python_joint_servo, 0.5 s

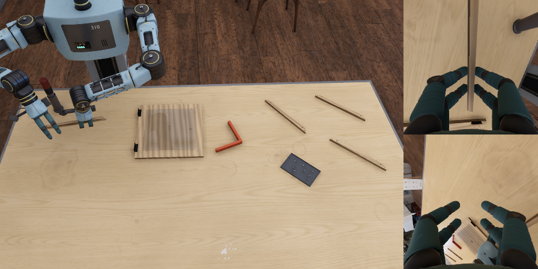R joints 84 62 -76 118 -100 69 28, 513 -167 993, 43 30 -85, -76 -40 -52, 36, tips 19 -26 131, 19 26 131, -19 26 131, -19 -26 131. L joints 85 9 -95 87 102 -77 84, 376 -81 870, -26 -18 -95, -95 -12 29, 6, tips 19 12 130, 19 -10 131, -19 -11 130, -19 11 130. Torso joints 655. Base. Camera 1338 253 1995, -57 11 -81, 18 98 1
right.servo_j([1.469, 1.077, -1.331, 2.059, -1.747, 1.209, 0.491])
right.gripper.move(0.036)
right.move_thumb(0.019, -0.026, 0.131)
right.move_index(0.019, 0.026, 0.131)
right.move_middle(-0.019, 0.026, 0.131)
right.move_ring(-0.019, -0.026, 0.131)
left.servo_j([1.476, 0.155, -1.657, 1.518, 1.782, -1.342, 1.470])
left.gripper.move(0.006)
left.move_thumb(0.019, 0.012, 0.130)
left.move_index(0.019, -0.010, 0.131)
left.move_middle(-0.019, -0.011, 0.130)
left.move_ring(-0.019, 0.011, 0.130)
torso.move(0.655)
base.move(0.000, 0.000, 0.000)

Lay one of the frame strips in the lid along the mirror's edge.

right.servo_j([1.381, 1.091, -1.329, 2.121, -1.736, 1.012, 0.269])
left.servo_j([1.413, 0.368, -1.571, 1.526, 1.926, -1.328, 1.593])
left.gripper.move(0.000)
left.move_thumb(0.019, -0.004, 0.123)
left.move_index(0.019, 0.015, 0.116)
left.move_middle(-0.019, 0.015, 0.116)
left.move_ring(-0.019, -0.015, 0.116)
